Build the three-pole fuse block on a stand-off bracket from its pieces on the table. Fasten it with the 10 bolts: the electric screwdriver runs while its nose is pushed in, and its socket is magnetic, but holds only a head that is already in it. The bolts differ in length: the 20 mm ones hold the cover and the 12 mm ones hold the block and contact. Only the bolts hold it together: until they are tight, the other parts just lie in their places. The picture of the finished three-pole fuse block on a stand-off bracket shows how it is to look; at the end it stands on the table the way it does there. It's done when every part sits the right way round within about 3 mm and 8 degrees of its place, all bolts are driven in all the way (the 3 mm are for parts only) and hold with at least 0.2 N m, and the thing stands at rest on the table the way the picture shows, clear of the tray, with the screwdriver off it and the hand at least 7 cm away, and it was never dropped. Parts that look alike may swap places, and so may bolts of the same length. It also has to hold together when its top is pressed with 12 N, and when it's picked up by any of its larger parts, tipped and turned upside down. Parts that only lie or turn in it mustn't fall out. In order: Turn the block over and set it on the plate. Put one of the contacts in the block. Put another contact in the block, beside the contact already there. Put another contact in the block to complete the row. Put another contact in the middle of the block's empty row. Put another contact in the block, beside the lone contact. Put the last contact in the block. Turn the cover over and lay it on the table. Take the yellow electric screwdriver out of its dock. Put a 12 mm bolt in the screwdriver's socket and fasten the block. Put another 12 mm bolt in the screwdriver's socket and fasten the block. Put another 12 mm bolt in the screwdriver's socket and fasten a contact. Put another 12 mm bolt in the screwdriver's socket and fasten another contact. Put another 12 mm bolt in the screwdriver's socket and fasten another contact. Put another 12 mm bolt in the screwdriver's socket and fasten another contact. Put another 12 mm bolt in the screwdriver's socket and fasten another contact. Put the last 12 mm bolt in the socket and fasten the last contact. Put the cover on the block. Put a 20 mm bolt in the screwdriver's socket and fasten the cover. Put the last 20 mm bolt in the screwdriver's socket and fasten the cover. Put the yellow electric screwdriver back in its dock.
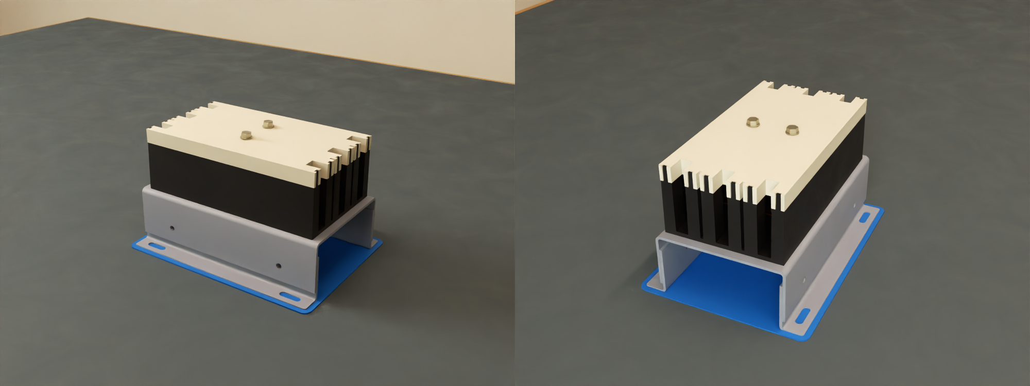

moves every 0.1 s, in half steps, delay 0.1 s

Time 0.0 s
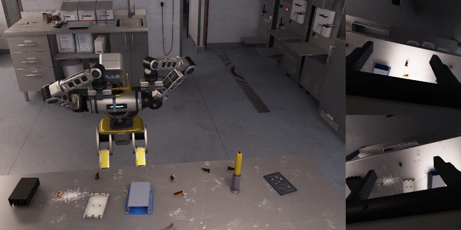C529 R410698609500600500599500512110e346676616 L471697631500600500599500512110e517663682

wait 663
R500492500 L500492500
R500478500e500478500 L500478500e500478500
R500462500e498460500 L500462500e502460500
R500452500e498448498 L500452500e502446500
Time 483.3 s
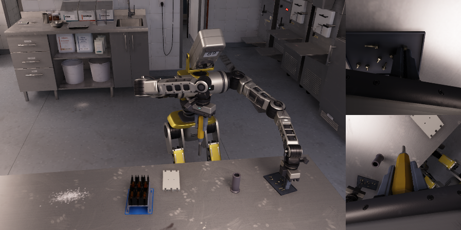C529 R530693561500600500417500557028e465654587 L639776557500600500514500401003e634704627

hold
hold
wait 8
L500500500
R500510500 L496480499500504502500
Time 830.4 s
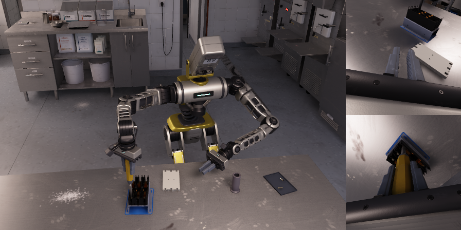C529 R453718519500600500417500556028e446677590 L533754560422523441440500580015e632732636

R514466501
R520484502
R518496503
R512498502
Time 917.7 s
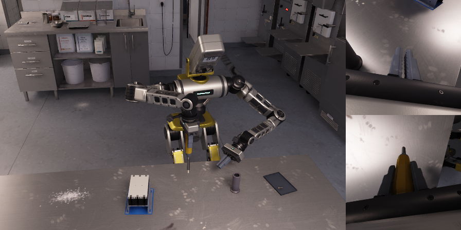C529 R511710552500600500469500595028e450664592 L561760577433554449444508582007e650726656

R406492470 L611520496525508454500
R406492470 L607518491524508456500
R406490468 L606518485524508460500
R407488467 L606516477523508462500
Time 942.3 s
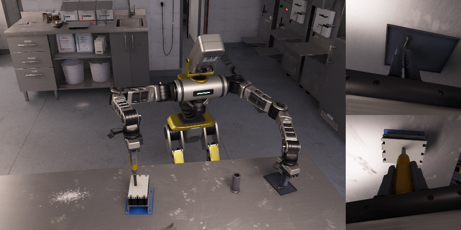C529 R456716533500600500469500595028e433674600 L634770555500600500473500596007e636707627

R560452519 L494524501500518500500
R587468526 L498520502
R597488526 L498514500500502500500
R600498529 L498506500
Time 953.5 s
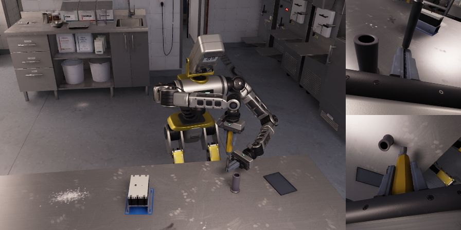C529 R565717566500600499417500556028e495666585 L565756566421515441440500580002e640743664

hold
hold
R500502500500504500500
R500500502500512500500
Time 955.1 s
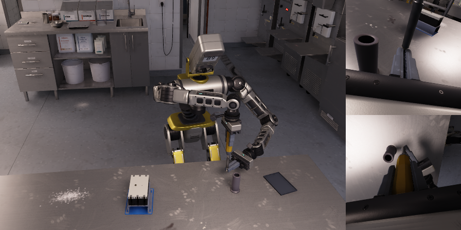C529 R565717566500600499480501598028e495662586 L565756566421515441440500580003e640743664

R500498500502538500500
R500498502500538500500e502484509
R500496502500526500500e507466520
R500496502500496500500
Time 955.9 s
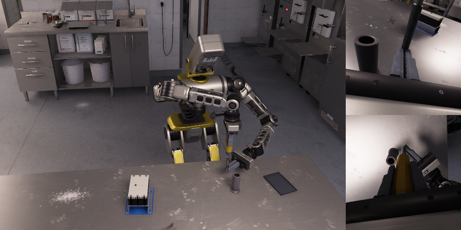C529 R565717566500600500488500599028e496659588 L565756566421514440440500580003e640744664

R500498500500468500500
R498498500500482500500
hold
hold
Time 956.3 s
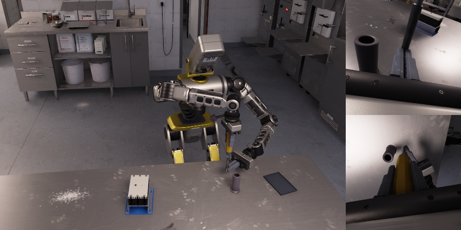C529 R565717566500600500469500595028e495660587 L565756566421515441440500580002e640744664

hold
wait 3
R500498500500500502500
hold
hold
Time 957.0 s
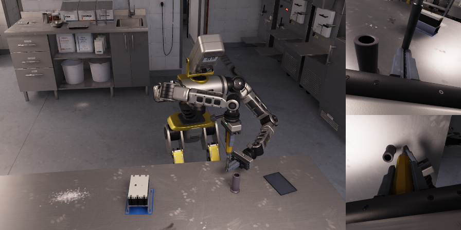C529 R565717566500600500469500595028e496660588 L565756566421515441440500580002e640744664

L500502500500500500515
L500502500500500500513
hold
hold
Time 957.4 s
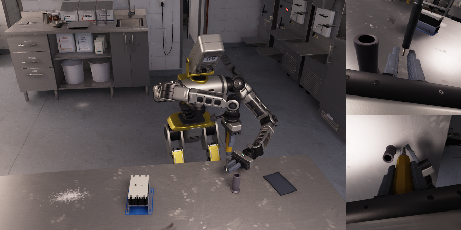C529 R564717566499600500469500595028e496660588 L565756566421515441440500580015e640744664

hold
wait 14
R500496502 L502498500
R494480499 L513496508
R485460495 L525494519
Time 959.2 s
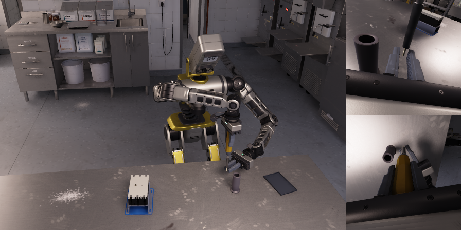C529 R564716566499600500469500595028e496659588 L566756567421515441440500580015e641743665

R456460484 L524496523
R424476472 L519496516
R403490466 L512498510
R401492465e414494501 L511498508
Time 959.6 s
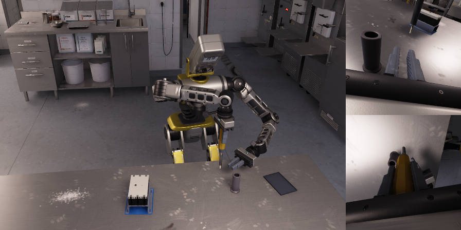C529 R550710561500600500469500595028e483657588 L570755570421515441440500580015e643742669

R402490470 L507498505
R403490472
R404492470
R406492468
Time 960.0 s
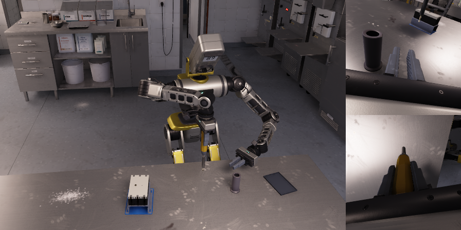C529 R529709554500600500469500595028e466657589 L571755571421515441440500580015e643742670

R406492468
R404492470
R402494470
R404494468
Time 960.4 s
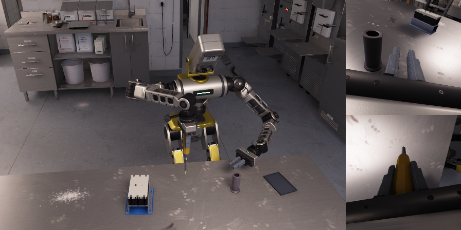C529 R511708549499600500469500595028e455660592 L571755571421515441440500580015e643742670

R405494466e456510520
R405492466
R406490470
R408490471
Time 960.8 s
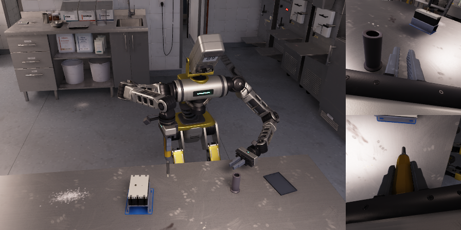C529 R490707542499600500469500595028e445663596 L571755571421515441440500580015e643742670

R412492472
R413492474
R425494478
R440496481
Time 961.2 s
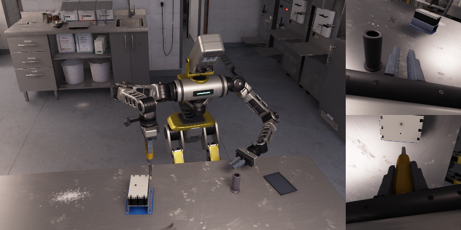C529 R469705535500600500469500595028e438666599 L571755571421515441440500580015e643742670

R462506485
R481516492
R494518497
R500514500
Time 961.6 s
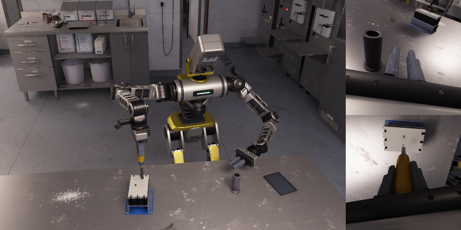C529 R464708533499600500469500595028e437668599 L571755571421515441440500580015e643742670

R500506500
hold
hold
hold
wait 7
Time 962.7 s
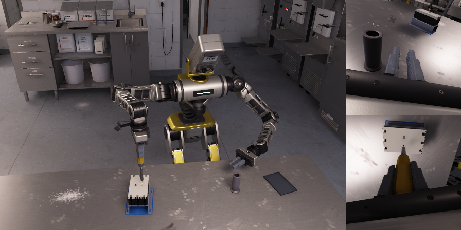C529 R464709533499600500469500595028e437668599 L571755571421515441440500580015e643742670

hold
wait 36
R500500500
R498504500
R496508499
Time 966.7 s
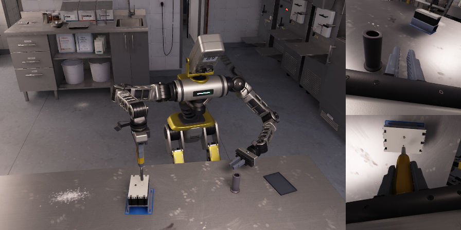C529 R464709533499600500469500595028e437668599 L571755571421515441440500580015e643742670

R496508499
R498506502
R500504502
R502502500
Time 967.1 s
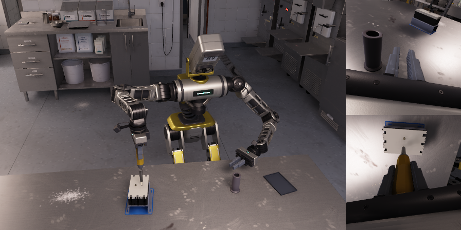C529 R463711533499600500469500595028e436669599 L571755571421515441440500580015e643742670

hold
R502500500
R500502500
hold
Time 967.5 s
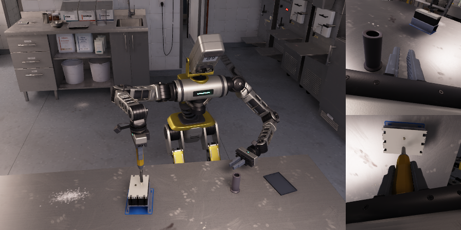C529 R463712533499600500469500595028e436669599 L571755571421515441440500580015e643742670

R500502500
R500502500
hold
hold
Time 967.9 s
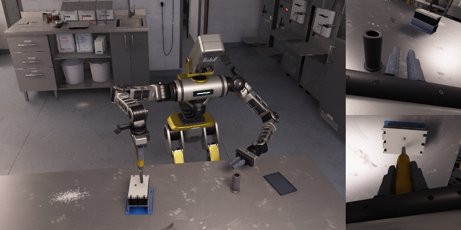C529 R463713533499600500469500595028e436670599 L571755571421515441440500580015e643742670

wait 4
R500502500
R500506500
R500508500
R500508500
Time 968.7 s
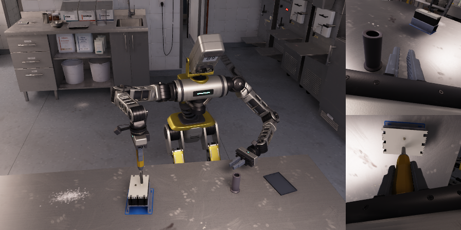C529 R463714533499600500469500595028e436670599 L571755571421515441440500580015e643742670

R500506500
R500506500
R500506500
R500508500
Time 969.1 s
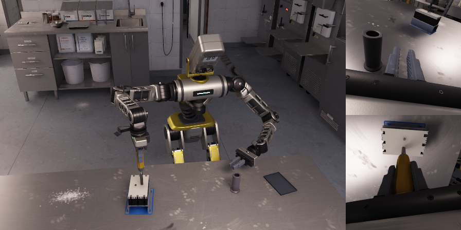C529 R463715533499600500469500595028e436671599 L571755571421515441440500580015e643742670

R498510500
R498510500
R498510500
R500510500
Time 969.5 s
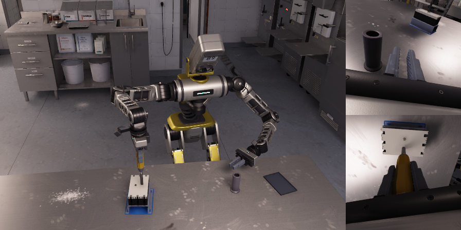C529 R463715533499600499469500595028e436671599 L571755571421515441440500580015e643742670

R500512500
hold
hold
R498510500
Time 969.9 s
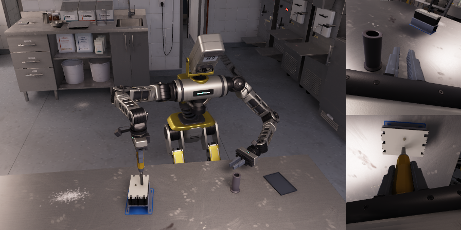C529 R463716533499600499469500595028e436671599 L571755571421515441440500580015e643742670

R498512500
hold
hold
R498512500
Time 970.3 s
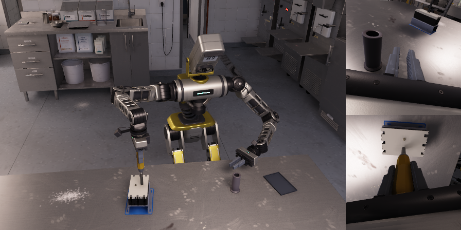C529 R463716533499600499469500595028e435671599 L571755571421515441440500580015e643742670

hold
hold
R498512500
hold
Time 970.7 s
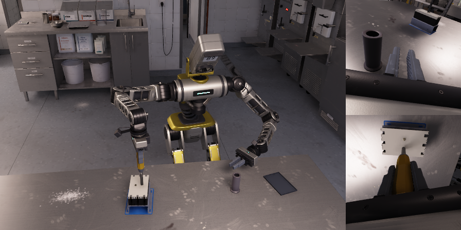C529 R463716533499600499469500595028e435671599 L571755571421514441440500580015e643742670

hold
R498512500
hold
R498512500
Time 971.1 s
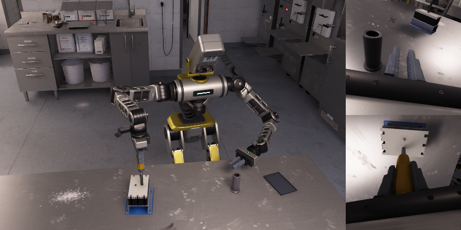C529 R463717533499600499469500595028e435671599 L571755571421514441440500580015e643742670

hold
R498512500
hold
hold
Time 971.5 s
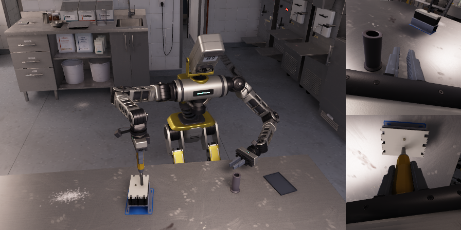C529 R463717533499600499469500595028e435671599 L571755571421515441440500580015e643742670

R498512500
hold
hold
hold
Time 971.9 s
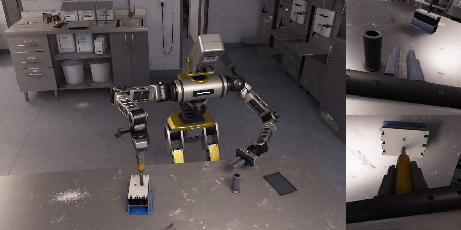C529 R463717533499600499469500595028e435672599 L571755571421515441440500580015e643742670

R498512500
hold
hold
hold
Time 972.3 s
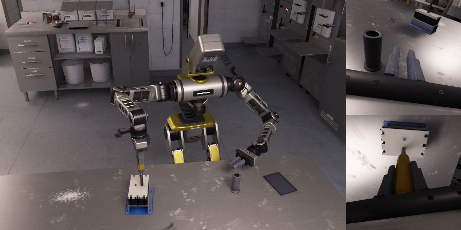C529 R463717533499600499469500595028e435672599 L571755571421515441440500580015e643742670

R498512500
hold
hold
hold
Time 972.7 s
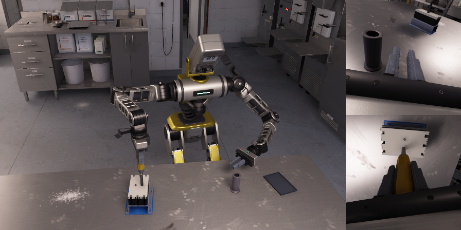C529 R463718533499600499469500595028e435672599 L571755571421514441440500580015e643742670

hold
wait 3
Re496608477
hold
R492508499
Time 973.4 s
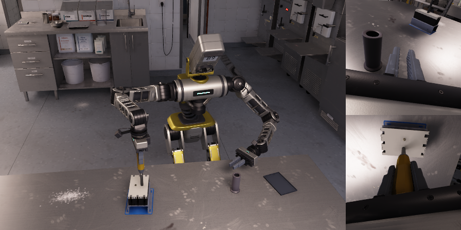C529 R464718533497600499467500594028e436679596 L571754571421515441440500580015e643742670

R488498500
R492496499
hold
hold
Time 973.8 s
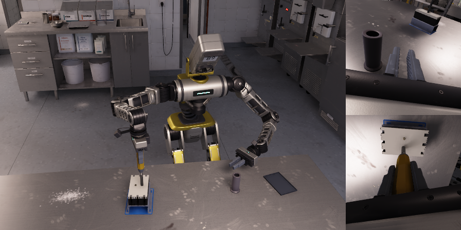C529 R463717533500600500469500595028e435684596 L571755571421515441440500580015e643742670

hold
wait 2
R498504500
R498508500
R496510499
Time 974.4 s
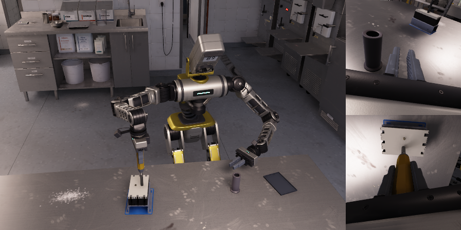C529 R463717533500600500469500595028e435684596 L571754571421515441440500580015e643742670

R496510499
R496510497
R496510497
R496510499
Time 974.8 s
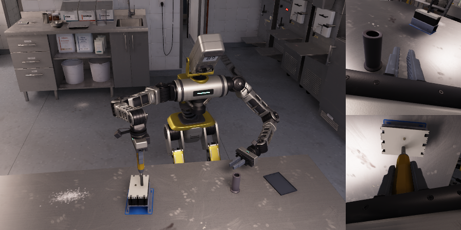C529 R463717533500600500469500595028e435685596 L571755571421514441440500580015e643742670

R498512500
hold
hold
R496510497
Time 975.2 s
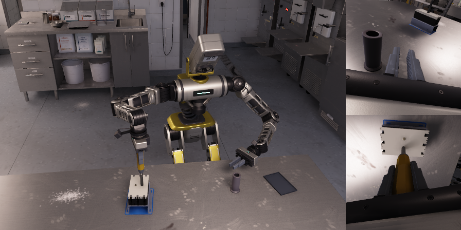C529 R463718533500600500469500595028e435685596 L571755571421514441440500580015e643742670

R496512497
hold
hold
hold
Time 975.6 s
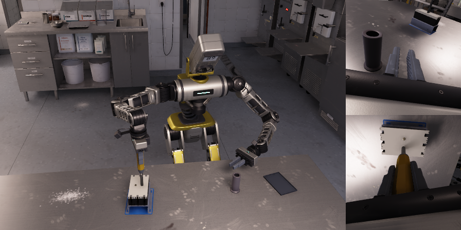C529 R463718533500600500469500595028e435685596 L571755571421514441440500580015e643742670

hold
Re500522498
hold
hold
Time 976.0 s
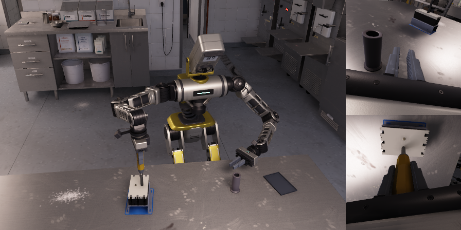C529 R463718533500600500469500595028e436687595 L571754571421514441440500580015e643742670

hold
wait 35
R496502499
R496482499e502484500
R496458499
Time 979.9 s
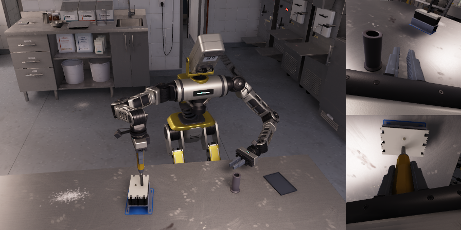C529 R463716533500600500469500595028e436686595 L571755571421515441440500580015e643742670

R492430499e513452498
R490420500e512442502
R475438502
R471470503e496474509
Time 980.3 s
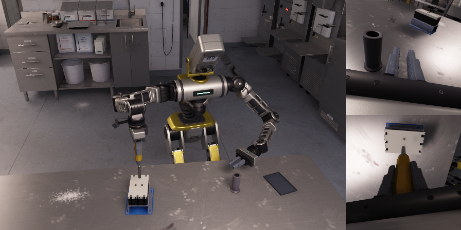C529 R461704533499600499469500595028e438678595 L571754571421515441440500580015e643742670

R478506500
R490528500
R496532499
R498522500
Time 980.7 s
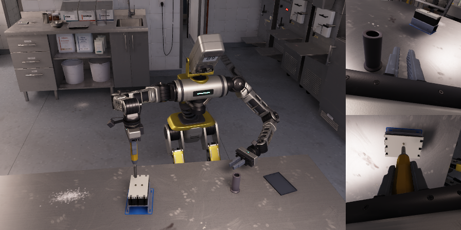C529 R457706533499600500469500595028e435677597 L571755571421515441440500580015e643742670

R500514502
R500508502
hold
R500500500
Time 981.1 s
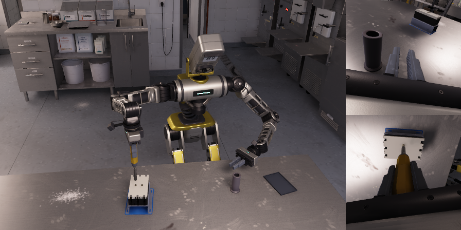C529 R457709533499600500469500595028e435678597 L571755571421515441440500580015e643742670

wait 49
R498506500
R498516500
R498522502
R498522500
